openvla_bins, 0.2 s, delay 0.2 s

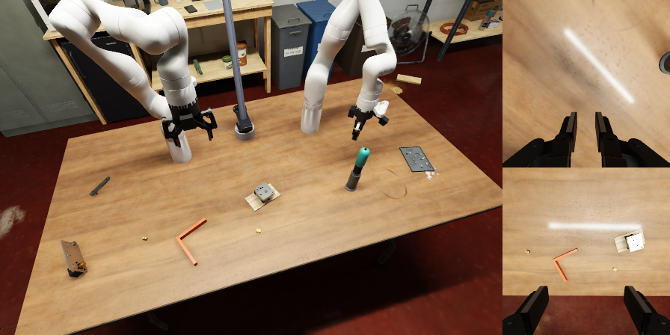R -169 -83 782, 5 65 76, 96 -23 13, 85. L 452 -146 1132, 5 65 76, -50 67 -54, 22. Camera 923, -5 -65 -76

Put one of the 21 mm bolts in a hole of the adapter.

128 128 128 128 128 128 255 160 131 128 127 106 101 67
